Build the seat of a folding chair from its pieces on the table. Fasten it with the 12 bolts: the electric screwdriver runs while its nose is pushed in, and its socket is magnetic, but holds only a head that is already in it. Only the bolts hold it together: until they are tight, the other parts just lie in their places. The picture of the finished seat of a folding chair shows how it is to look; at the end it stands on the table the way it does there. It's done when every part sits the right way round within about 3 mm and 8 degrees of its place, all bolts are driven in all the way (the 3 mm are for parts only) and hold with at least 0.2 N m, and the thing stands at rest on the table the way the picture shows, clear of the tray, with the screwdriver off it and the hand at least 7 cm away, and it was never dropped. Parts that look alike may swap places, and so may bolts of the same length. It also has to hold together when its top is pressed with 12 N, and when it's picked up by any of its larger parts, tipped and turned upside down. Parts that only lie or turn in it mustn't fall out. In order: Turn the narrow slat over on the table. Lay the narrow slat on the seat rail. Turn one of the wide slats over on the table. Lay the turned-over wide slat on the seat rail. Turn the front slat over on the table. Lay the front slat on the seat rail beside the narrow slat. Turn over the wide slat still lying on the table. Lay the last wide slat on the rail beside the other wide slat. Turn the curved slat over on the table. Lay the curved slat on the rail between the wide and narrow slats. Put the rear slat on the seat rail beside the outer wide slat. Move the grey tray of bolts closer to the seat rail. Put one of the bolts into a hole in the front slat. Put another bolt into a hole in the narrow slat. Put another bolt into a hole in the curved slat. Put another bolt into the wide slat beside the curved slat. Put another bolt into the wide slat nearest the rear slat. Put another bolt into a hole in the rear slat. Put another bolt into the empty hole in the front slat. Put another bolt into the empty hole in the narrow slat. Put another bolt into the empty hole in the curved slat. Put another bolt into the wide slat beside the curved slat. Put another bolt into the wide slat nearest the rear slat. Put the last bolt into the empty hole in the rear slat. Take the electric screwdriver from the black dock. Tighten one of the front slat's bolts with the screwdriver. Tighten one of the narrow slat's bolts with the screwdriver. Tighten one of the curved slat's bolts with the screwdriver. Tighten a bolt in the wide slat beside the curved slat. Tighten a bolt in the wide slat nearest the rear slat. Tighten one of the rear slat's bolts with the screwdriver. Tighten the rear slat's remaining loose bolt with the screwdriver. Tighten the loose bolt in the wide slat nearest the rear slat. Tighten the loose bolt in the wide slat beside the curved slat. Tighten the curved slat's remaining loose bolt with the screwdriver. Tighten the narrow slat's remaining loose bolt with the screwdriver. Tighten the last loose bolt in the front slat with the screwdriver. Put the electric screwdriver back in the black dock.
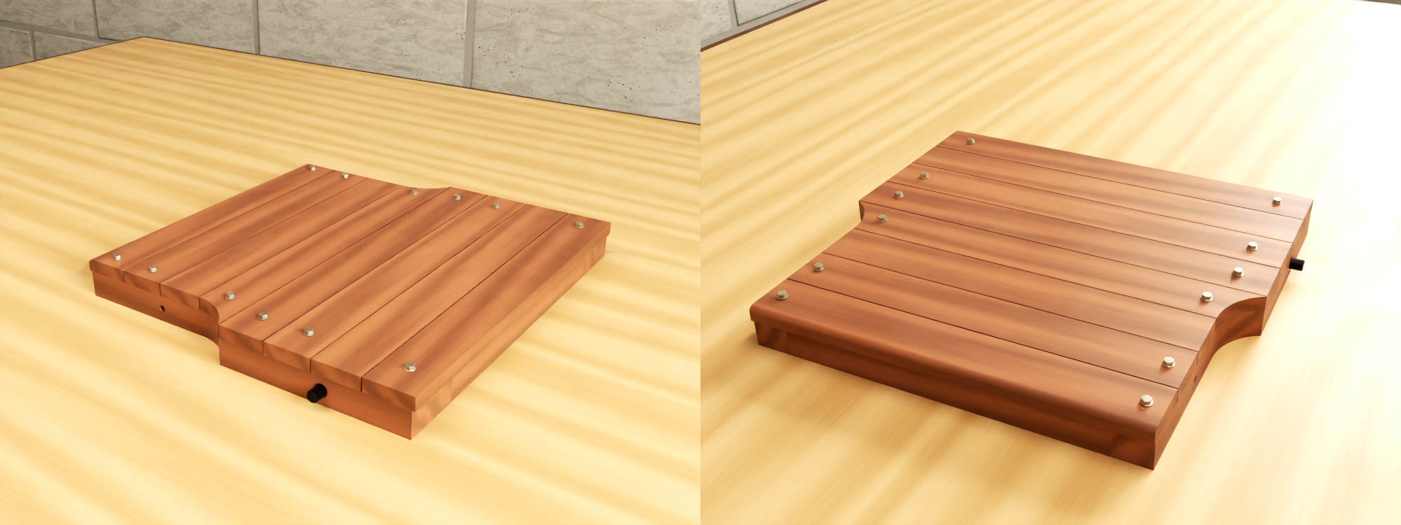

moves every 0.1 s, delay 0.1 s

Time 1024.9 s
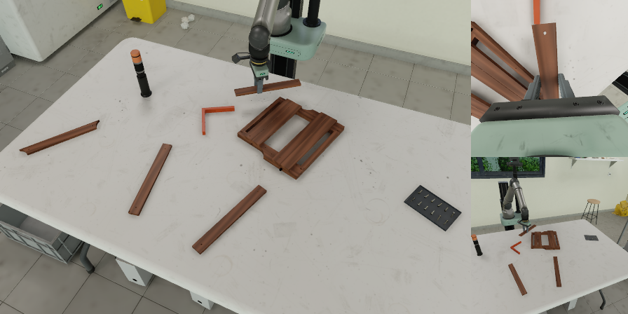C551 R513754543500600499479501598035e538646615

R499503483500490500500
R498506477500486500500
R498506473500484500500
R497506471500483500500
R497505471500483500500
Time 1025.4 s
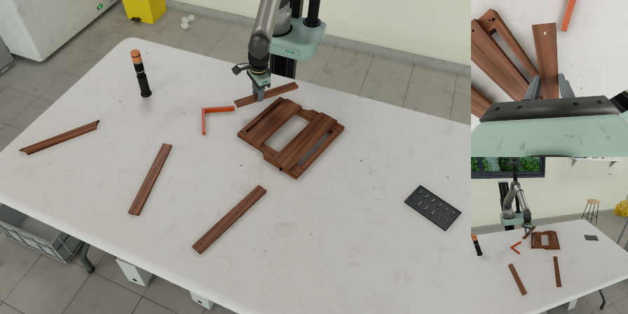C551 R513757532500600500457500590035e536652608

R497505471499483500500
R498505472499483499500
R498506473500483499500
R498506475500485500500
R499508483499490500500
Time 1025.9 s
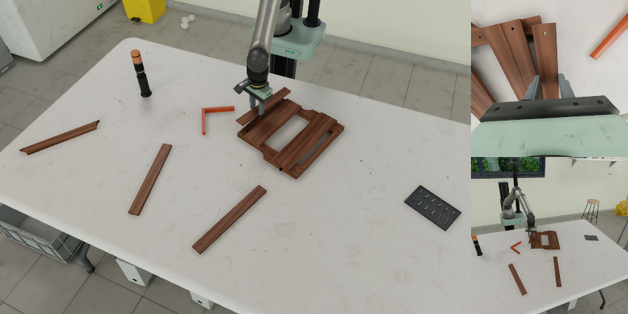C551 R511760518501600500432500574035e531663597

R500510491499495500500
Re503506495
hold
R501499500
hold
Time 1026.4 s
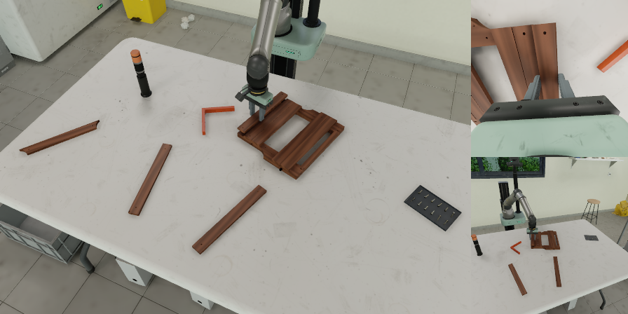C551 R511763513501600499425501567035e530668594

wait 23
R499501500
R497503500
R497505499
R499505499
R500503499
R500502500
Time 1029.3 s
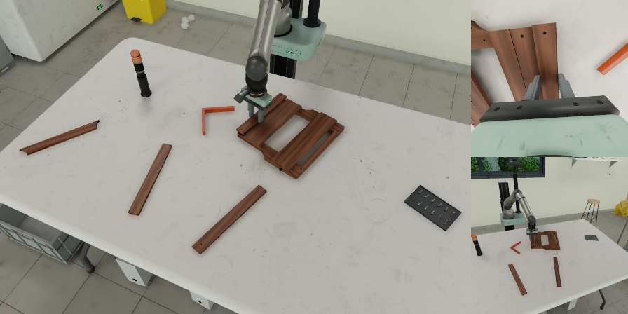C551 R510764513501600499426501567035e530669593

hold
R501501500
hold
hold
R501500499
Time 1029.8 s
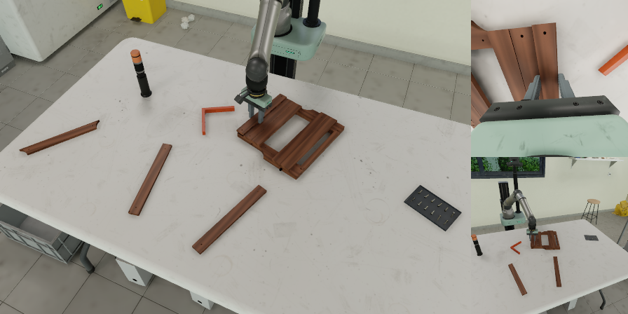C551 R510765513500600499426501567035e530669593

hold
hold
R500500500
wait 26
R500499501
hold
hold
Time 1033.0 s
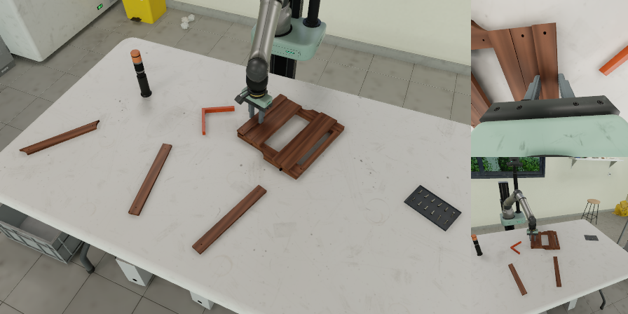C551 R511765513501600499426501567035e530669592

hold
hold
hold
hold
hold
hold
hold
R500500500
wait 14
R500500500501500500514
R500500500501500500509
hold
hold
hold
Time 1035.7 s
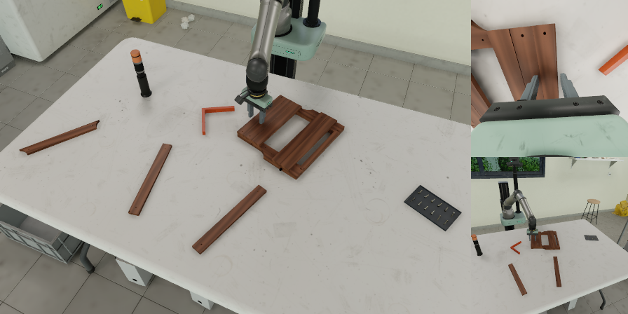C551 R511765513500600500426500567044e530669592

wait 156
R500499500
R500493500
R499487499
R496487499501504498500
R491491498502509497512
R486497497503513497500
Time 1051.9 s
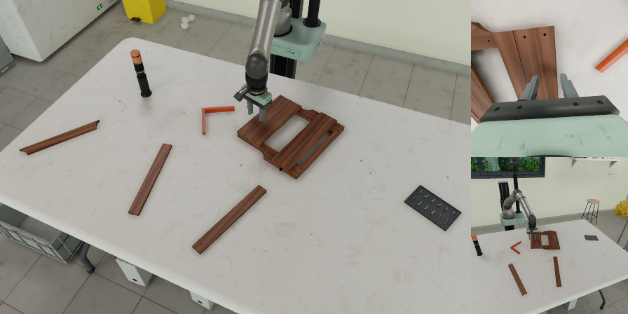C551 R510761512502600501427501569044e529668593

R483500496503516496500
R482501495503518495500
R482500495503518495500
R482501496503517495500
R482501496503517494500
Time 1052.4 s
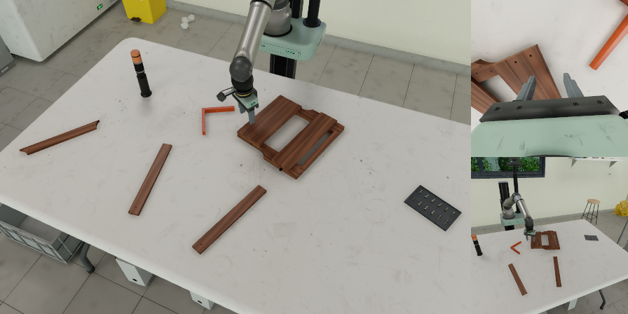C551 R502760510509599504448501585056e522676589

R482501495502518494500
R482501494502518494500
R483501495501517494500
R483501495501517494500
R483500494500517494500
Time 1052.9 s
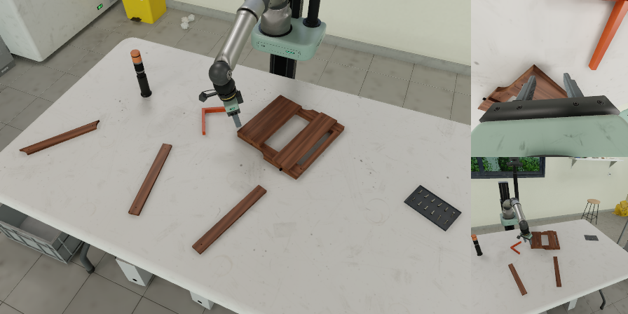C551 R491761507523597503483501599056e512685586

R482501493500517494500
R482499494500518494500
R482500494499518494500
R482501493498517494500
R482501492498517494500
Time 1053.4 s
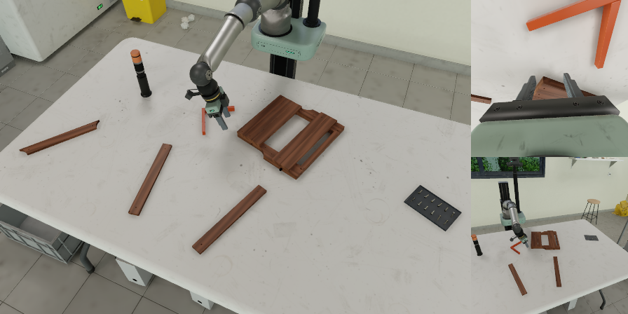C551 R482761503533594494517501599056e503693587

R482501492498517494500
R481500492498518495500
R481500492498518495500
R480500493497517495500
R480499492496517495500
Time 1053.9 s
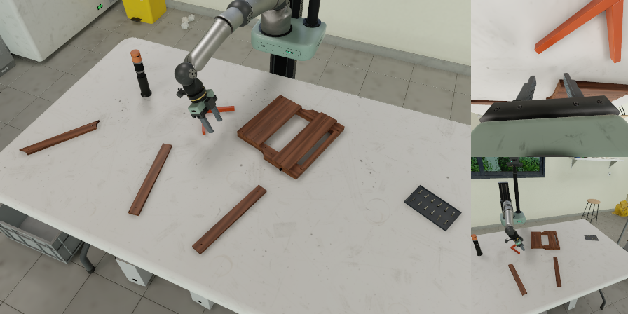C551 R472761499538590478548500587056e495699588

R480499492496518495500
R481500492496518496500
R481500493495517496500
R481499492495517496500e497492504
R478500493495518497500
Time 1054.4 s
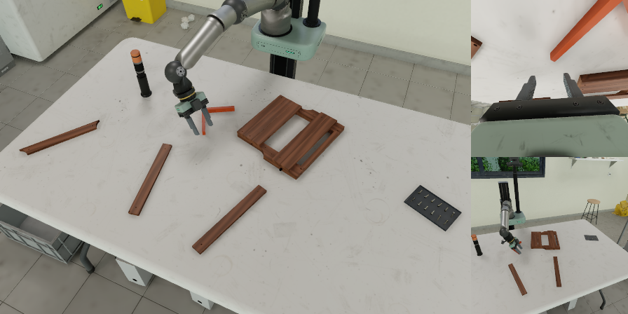C551 R461760494536584459574501567056e490697592

R479500492495518497500
R478500493495517497500
R479500492495517498500
R479498492494518498500
R478499493494518499500
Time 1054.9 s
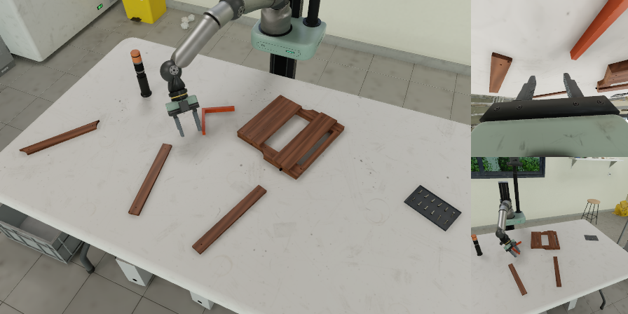C551 R449760490524578442592500538056e488694594

R477500493494517499500
R478499493494517499500
R478499494494518500500
R478499495494518500500
R478500495494517500500
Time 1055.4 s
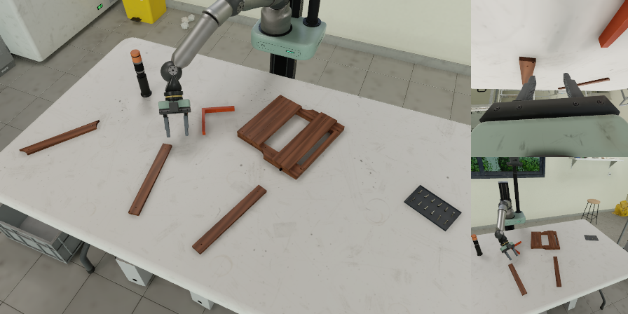C551 R436760486503570428600501505056e488691596

R477500495494517501500
R479501495494516501500
R485506496496512500500
R492510498498507500500
R497507499
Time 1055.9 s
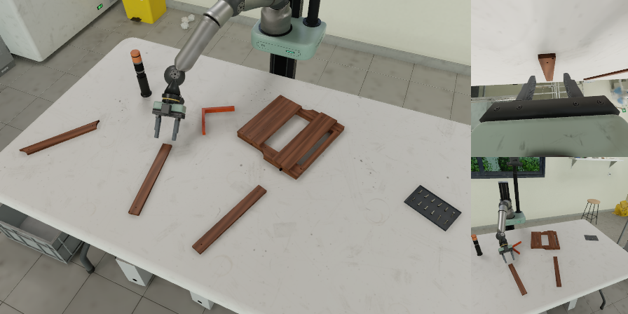C551 R425761483481562424597500476056e488692595

hold
R500500500
hold
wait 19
R500502499
R500510497
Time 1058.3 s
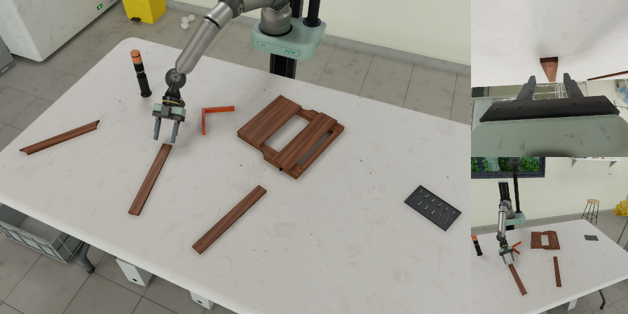C551 R424763483479562424597500474056e488693595

R500517496
R500518498e499513496
R500514499
hold
R499502500
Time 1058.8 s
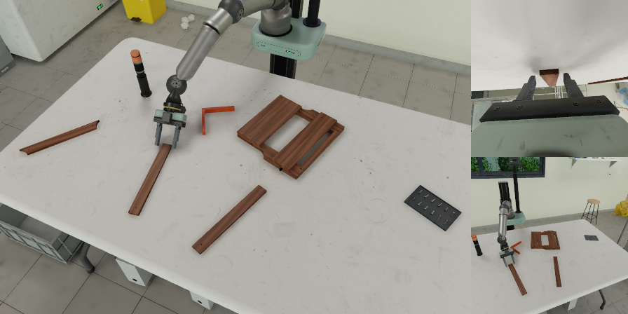C551 R424770482480562424597500474056e487699593

R500500500
R500501500500500500466
hold
hold
hold
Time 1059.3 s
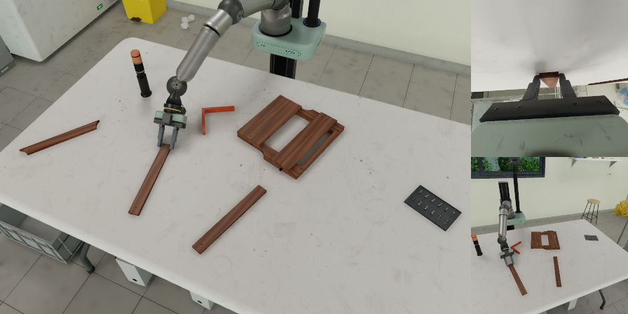C551 R424770482479562424597500474035e487699593

hold
hold
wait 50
R500496500
R500489500
R499482502
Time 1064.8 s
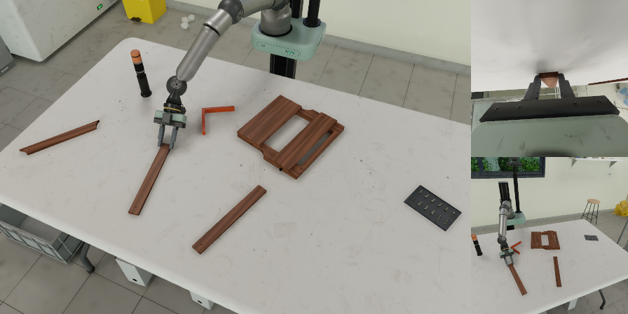C551 R424770482480562424597500474035e487699593

R497481505
R494478512
R491472520
R489466526
R487465529
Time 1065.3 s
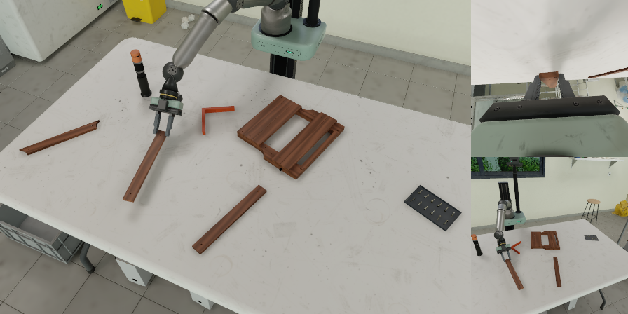C551 R422758487479562424596500474035e487689597

R487465529
R487465529
R487464529e503474518
R486464530
R486465529
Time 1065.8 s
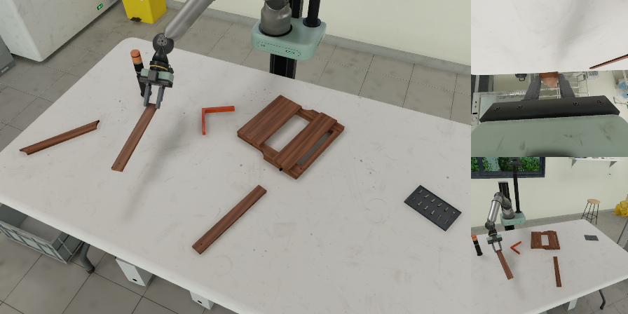C551 R414737505480562424597500474035e487672609

R486464529
R486464529
R486464529
R486467528
R487469526
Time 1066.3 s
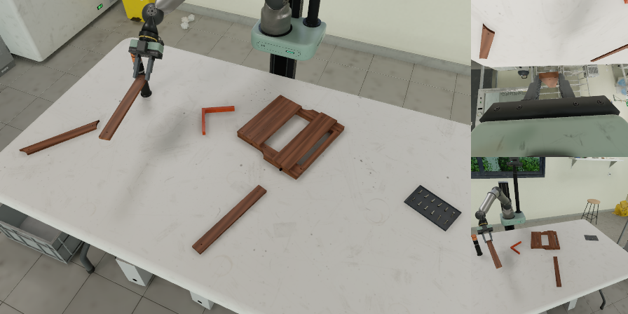C551 R406717521480562424597500474035e488661619

R489476521
R493483514
R496491507
R499495502
hold
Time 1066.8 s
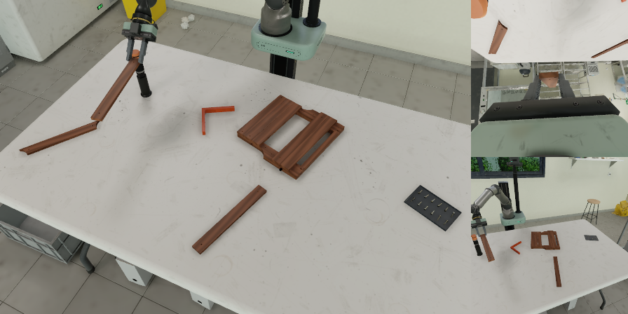C551 R402708529480562424597500474035e488657624

hold
R500500500
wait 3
B500498500
B500489500
B500475500
B500465500
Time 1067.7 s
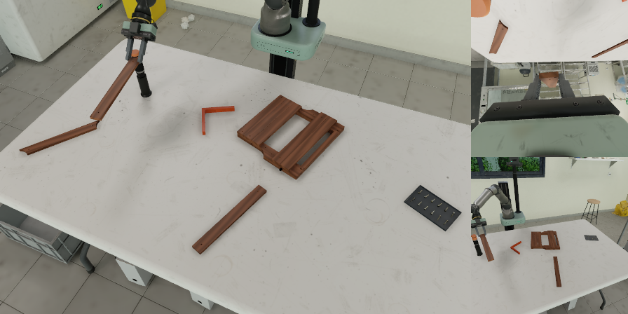C551 R401707530479562424597500474035e486657625

B500465500
B500476500
hold
hold
hold
